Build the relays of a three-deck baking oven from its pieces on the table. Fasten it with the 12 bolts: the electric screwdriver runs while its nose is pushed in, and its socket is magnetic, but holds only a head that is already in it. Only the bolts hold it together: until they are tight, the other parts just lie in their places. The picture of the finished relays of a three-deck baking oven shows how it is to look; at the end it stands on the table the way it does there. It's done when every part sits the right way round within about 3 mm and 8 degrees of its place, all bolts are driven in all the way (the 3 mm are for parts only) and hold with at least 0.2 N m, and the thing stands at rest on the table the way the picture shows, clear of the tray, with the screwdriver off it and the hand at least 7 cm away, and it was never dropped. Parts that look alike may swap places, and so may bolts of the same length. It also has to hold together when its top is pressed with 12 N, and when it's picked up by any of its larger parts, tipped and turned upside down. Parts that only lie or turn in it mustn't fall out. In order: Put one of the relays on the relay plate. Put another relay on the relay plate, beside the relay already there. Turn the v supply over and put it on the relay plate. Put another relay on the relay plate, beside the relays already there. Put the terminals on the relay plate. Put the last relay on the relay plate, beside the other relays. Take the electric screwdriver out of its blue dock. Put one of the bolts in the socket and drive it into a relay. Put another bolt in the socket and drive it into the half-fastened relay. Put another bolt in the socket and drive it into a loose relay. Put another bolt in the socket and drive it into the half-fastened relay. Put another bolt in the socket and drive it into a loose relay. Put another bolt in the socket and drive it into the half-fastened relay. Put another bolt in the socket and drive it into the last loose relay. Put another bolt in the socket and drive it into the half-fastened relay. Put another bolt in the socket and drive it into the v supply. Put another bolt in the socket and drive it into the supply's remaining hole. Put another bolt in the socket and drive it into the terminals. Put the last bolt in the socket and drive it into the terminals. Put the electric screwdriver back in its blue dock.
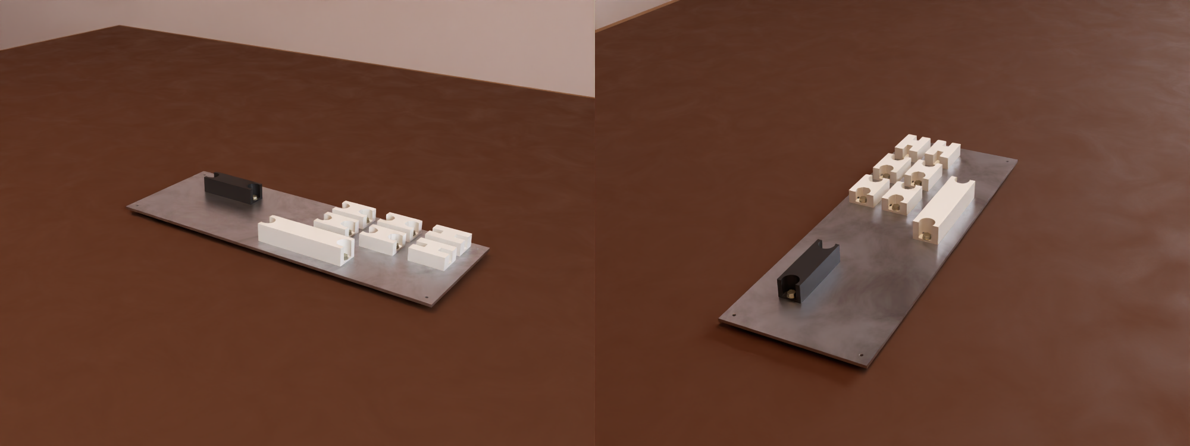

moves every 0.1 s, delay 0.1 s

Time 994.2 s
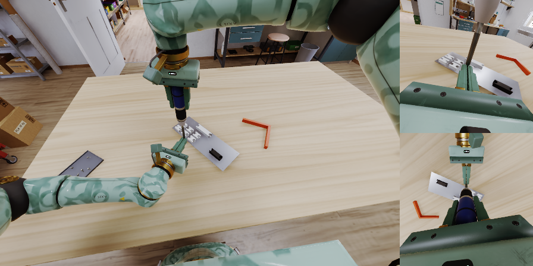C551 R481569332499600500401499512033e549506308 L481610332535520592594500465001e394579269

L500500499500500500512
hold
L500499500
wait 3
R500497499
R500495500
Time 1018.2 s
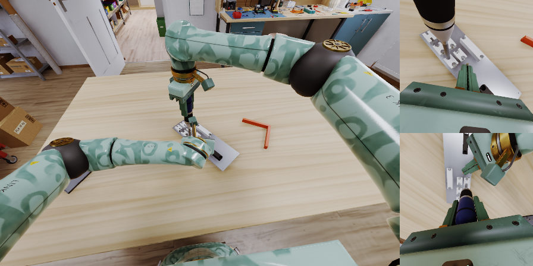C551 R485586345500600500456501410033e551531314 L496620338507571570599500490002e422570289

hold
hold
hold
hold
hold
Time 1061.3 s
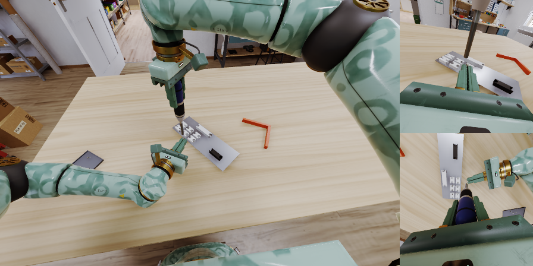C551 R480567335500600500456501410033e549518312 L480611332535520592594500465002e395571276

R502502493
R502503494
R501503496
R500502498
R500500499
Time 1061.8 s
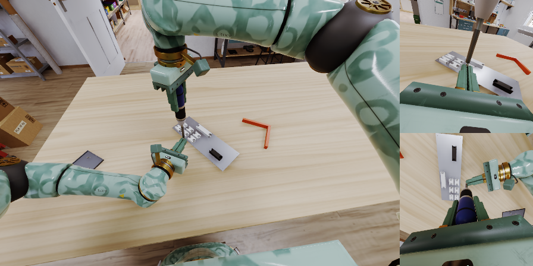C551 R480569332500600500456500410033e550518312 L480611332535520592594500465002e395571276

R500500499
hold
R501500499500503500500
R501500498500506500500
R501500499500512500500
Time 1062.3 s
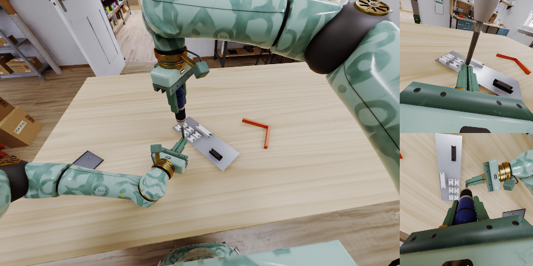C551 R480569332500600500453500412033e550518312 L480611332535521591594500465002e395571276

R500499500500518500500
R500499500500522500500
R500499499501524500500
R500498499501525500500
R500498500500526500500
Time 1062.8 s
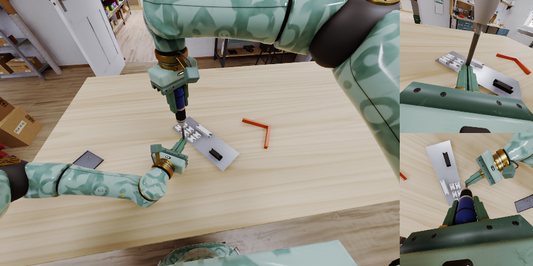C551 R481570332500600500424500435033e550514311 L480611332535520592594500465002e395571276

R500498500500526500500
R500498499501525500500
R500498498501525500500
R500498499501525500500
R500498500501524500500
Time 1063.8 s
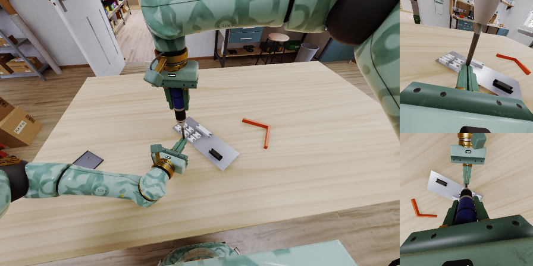C551 R481570332500600501401500512033e549506308 L481611332535520592594500465002e395571276

R500497500500500500500
hold
hold
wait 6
L500500499500500500514
L500500499500500500511
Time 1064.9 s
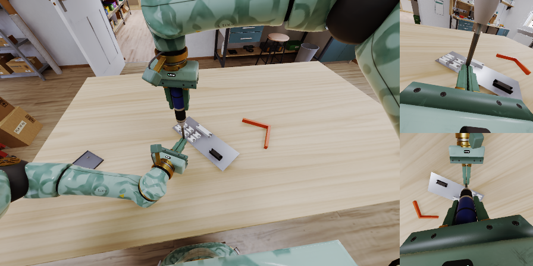C551 R481570332500600500401500512033e549506308 L481611332535520592594500465002e395571276

hold
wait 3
R500498499
R500496499
R501494501
R504492505
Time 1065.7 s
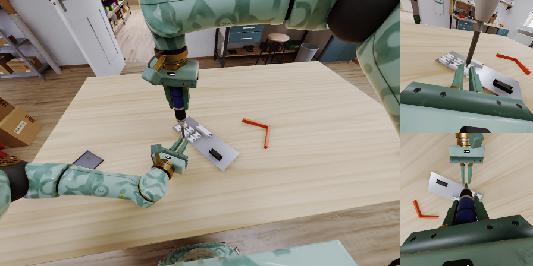C551 R481568333500600501401500512033e549505308 L480611332535520592594500465013e395571276

R505491508
R505493509
R503496507
hold
hold
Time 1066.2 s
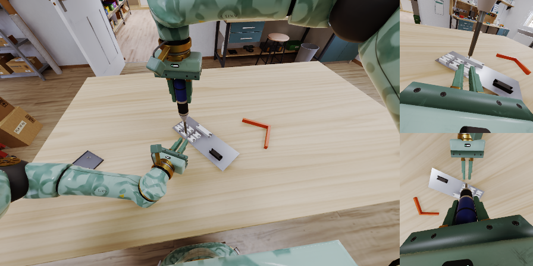C551 R483566336500600500401500512033e549505308 L480611332535520592594500465013e395571276

hold
hold
hold
hold
hold
hold
R501498499
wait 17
L500499499
R500498499 L499498497
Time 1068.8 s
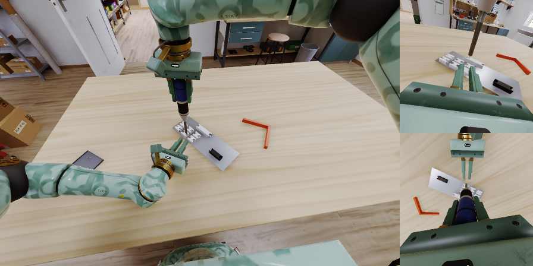C551 R483566336500600501401500512033e549505308 L480611332535520592594500465013e395571276

L497497494499499500503
R500497500500498500500 L491498494498498500500e494496498
R502498501500494500500 L483499496496496501500
R504500503500486500500 L473501502493492501495
R508503506500478500500 L464503509490488501500
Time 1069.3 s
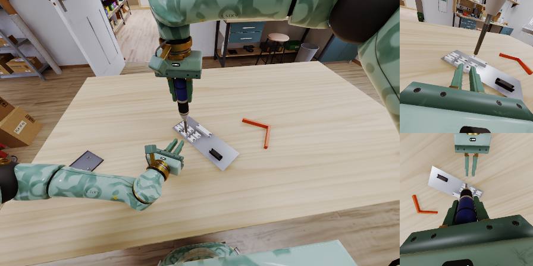C551 R484566337500600500400500501033e550507308 L473611331528527592596498471011e391569274

R510507508500469500500 L457504514488485501500
R512511510500462500500 L452506517486482500500e486487494
R513513511500458500500 L448506517486480499500
R514514511500457500500 L446504514486479499500
R514515509500460500500 L444502509485477498500
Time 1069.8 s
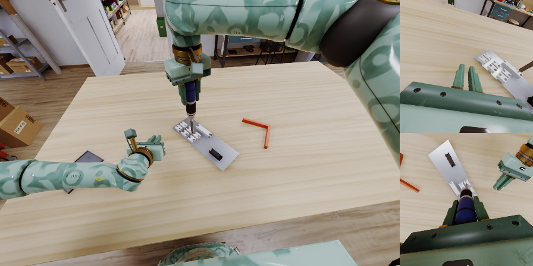C551 R490573343500600500422500437033e556518312 L447614339499549587600494504011e383563269

R513515507500466500500 L443501507485476496500e487485494
R510514506500474500500 L442502504486475495500
R507512505501483500500 L442503499486474494500
R504508503501491499500 L443503494486471492500
R502504501 L444503489486469490500
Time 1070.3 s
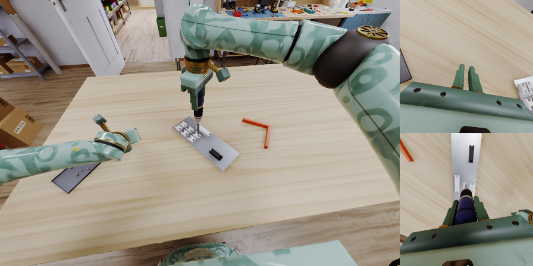C551 R494580346500600501455501411033e560527314 L416615339470572563585491551011e376556264

R501501500500499500500 L446503485487467488500e491486492
R500500500 L449502483487464486500
L456502480487463484500
R500498499 L464503478488462481500
L472503478490462479500
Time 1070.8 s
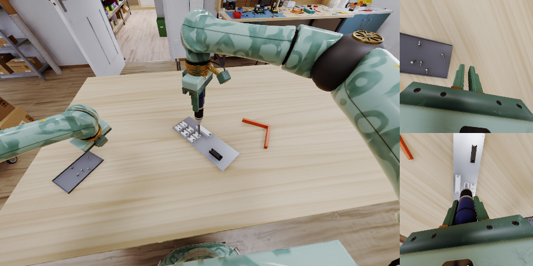C551 R495581347500600501456501410033e560528314 L392617329466592521533491594011e371550259

L481503481492463479500
L488504485494466480500
L493506490496472482500
L496507493498480486500
L499508495499487490500
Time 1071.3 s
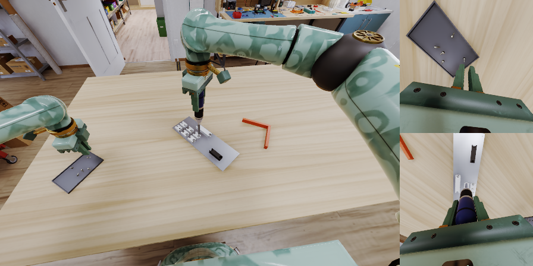C551 R495581347500600501456501410033e560528314 L385620323495600500476499597011e368550255

L500507496500493495500
L500504497500497498500
hold
L500500499
hold
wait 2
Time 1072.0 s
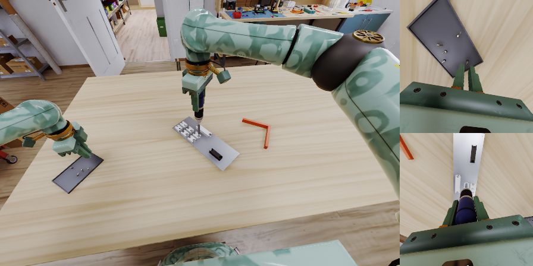C551 R495581347500600501456501410033e560528314 L385622322500600499469501595011e368550254

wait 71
L499500499
L498500499
L496502498500499500500
L493504497
L493506497501499500500
L496508498
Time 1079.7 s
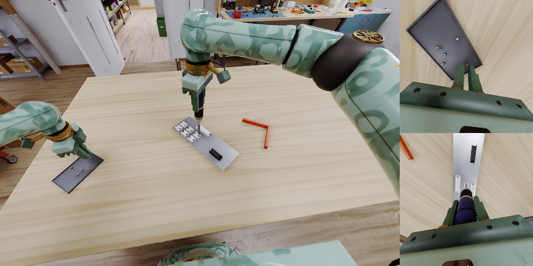C551 R495581347500600501456501410033e560528314 L383624321500600499469501595011e367551253

L498507499
L500505499
hold
L501501500
L501500500500500500489
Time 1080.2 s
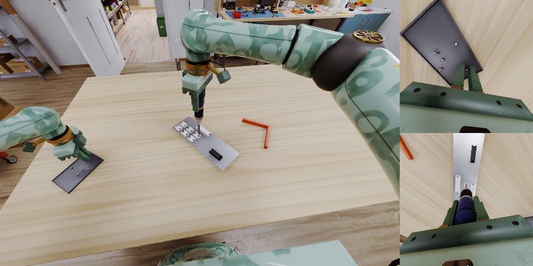C551 R495581347500600501456501410033e560528314 L382627321500600500468500595011e368552253

hold
hold
hold
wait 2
L500498499500499500500
L498497497500498500500
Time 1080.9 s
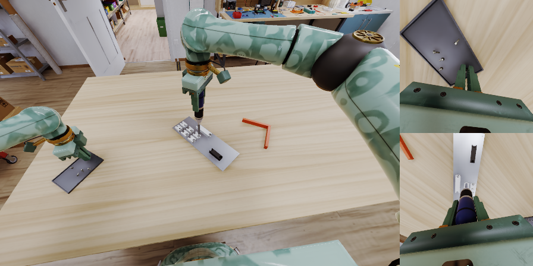C551 R495581347500600501456501410033e560528314 L383627321500600500468500595006e368552253

L497497494500498500500
L497498493500498500500
L498500495500498500500
L499501497
L500502498500499500514
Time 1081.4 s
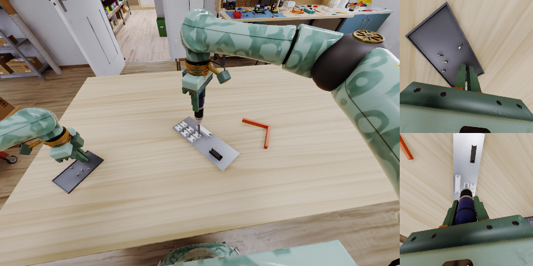C551 R495581347500600501456501410033e560528314 L381627319500600500464500593006e367551251

L500501499500500500505
hold
hold
hold
L501499500
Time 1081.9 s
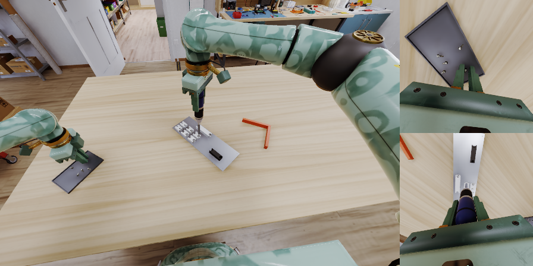C551 R495581347500600501456501410033e560528314 L381627318500600499464501593011e367552251

L502499500
L504499501
L507498502
L507498502
L505499501
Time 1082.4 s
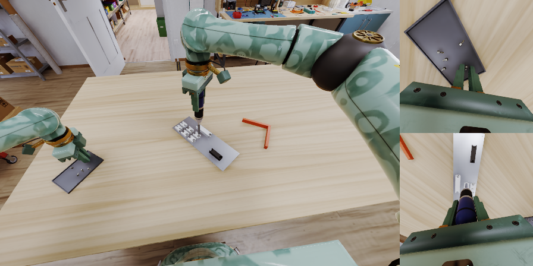C551 R495581347500600501456501410033e560528314 L384627319500600500464501593011e367552252

hold
hold
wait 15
R500500499 L501499500500497500500
R500503499 L501500500500493500500
R500504499
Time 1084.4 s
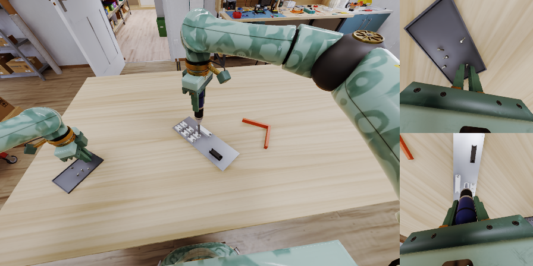C551 R495581347500600501456501410033e560528314 L384627320500600499463501593011e367552252

R500504499 L501500499500498500489
R500504500
R500504500
R500502499
R500501499
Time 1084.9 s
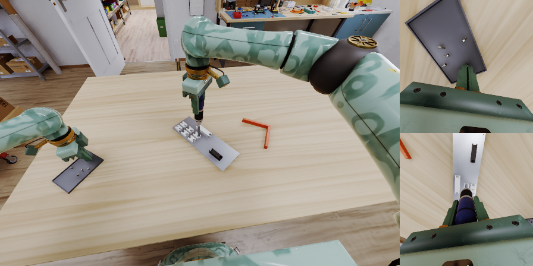C551 R494585347500600501456501410033e560530314 L384627320500600499458501591002e367552252

hold
R500499499 L499499499
R500499499 L500496499500501500500
R500500499 L503493499500502501500
L510490500500506502500
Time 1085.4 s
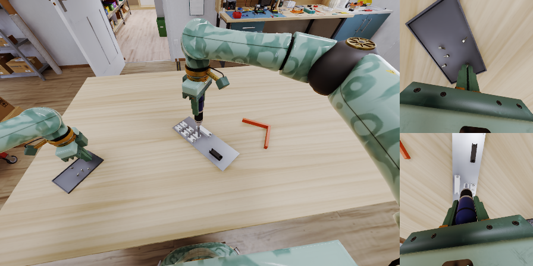C551 R494585347501600501456501410033e560531314 L384626320500600499459501591002e367552252

R500501500 L518487501499511503500
L526483502498516505500e505492514
R501502500 L533481503498522508500
L540485504498527509500
L547490506499530510500
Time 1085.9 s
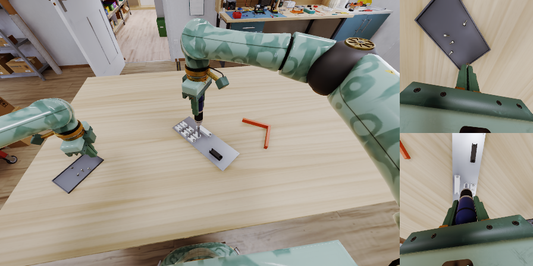C551 R494585347500600501456501410033e560531314 L397618321490599499487500599002e371549260

L549494509501532511500
L549496510502533511500
L550498510504534511500
L551500509505534510500
L552499509507534509500
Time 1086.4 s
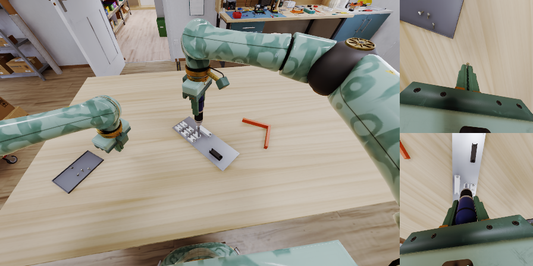C551 R494585347500600501456501410033e559531314 L421616325474596511541500591002e381551273

L552497510508535508500
L553498509509535507500
L554501508510534506500
L556502508510534504500
L558502507511535503500
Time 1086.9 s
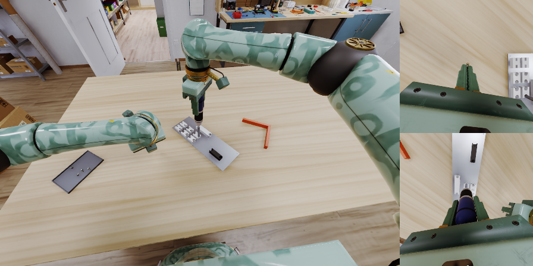C551 R494585347500600501456501410033e559531314 L452616331478587545590500543002e397558284

L558501507512535502500
L558500507512534500500
L558499507510531499500
L556499506509527498500e519501508
L549501506507521497500
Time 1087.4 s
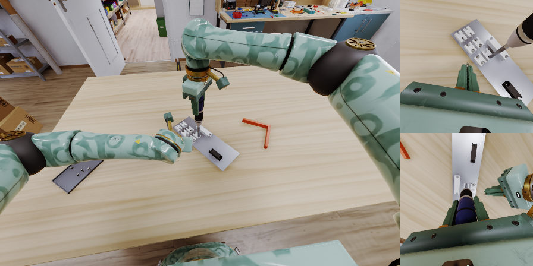C551 R494585347500600501456501410033e560531314 L483616335510576565599501484002e409562289

L541504506505515498500
L530507505503509498500
L521508503
L512506502500501499500
L506504501
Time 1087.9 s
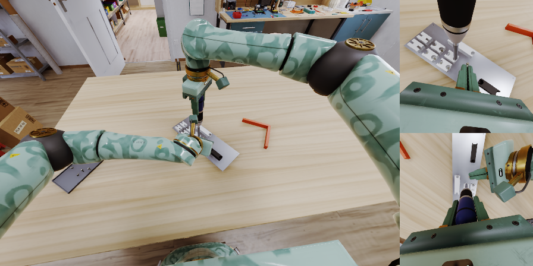C551 R494585347500600501456501410033e559531314 L500619338525571566594500465002e417564291

hold
hold
hold
hold
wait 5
R500498499
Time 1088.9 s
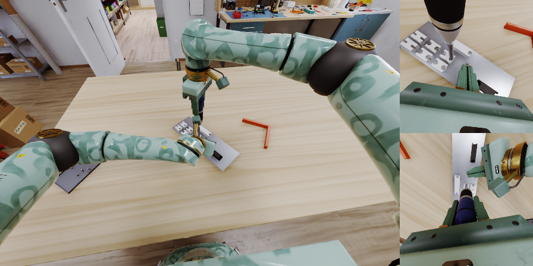C551 R494585347500600501456501410033e559531314 L502620338525571566594500465002e418565291

R500495499
R500492499
R500488499
R500490499
R500493500
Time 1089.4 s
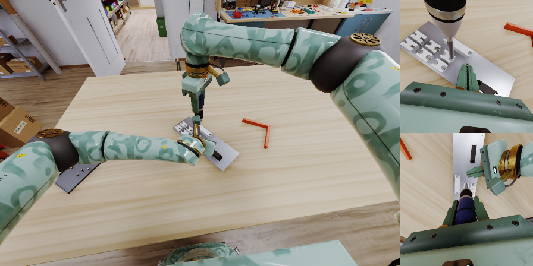C551 R494582346500600501456501410033e560529314 L502620338525571566594500465002e418565291

hold
hold
hold
hold
hold
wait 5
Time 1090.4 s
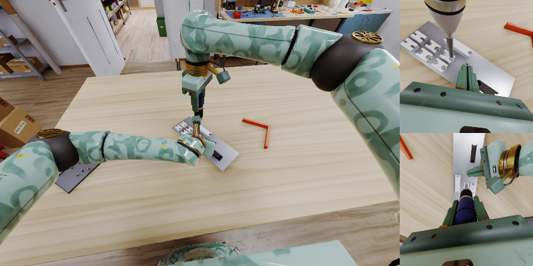C551 R494581347500600501456501410033e559528314 L502620338525571566594500465002e418565291

hold
hold
hold
hold
hold
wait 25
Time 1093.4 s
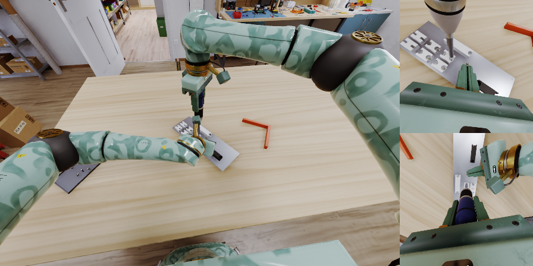C551 R494581347500600501456501410033e559528314 L502620338525571566594500465002e418565291

hold
hold
hold
hold
hold
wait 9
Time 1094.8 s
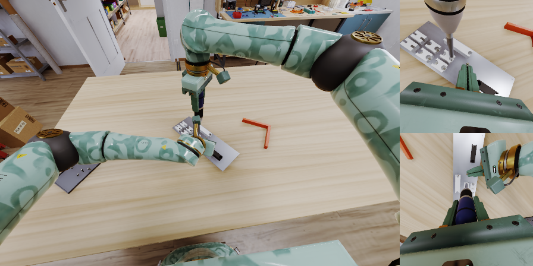C551 R494581347500600501456501410033e559528314 L502620338525571566594500465002e418565291

hold
hold
hold
hold
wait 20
R500500499
